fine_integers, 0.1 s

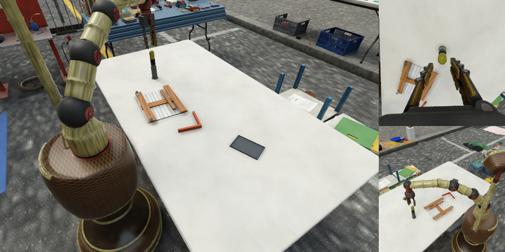R 583 548 252, 1 -4 -100, 93 38 -1, 50. Base. Camera 75 -794 814, 38 63 -68, 86 -52 -1
58327,54761,25159,17382,25828,-428,5008,0,0,0

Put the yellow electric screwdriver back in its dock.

done
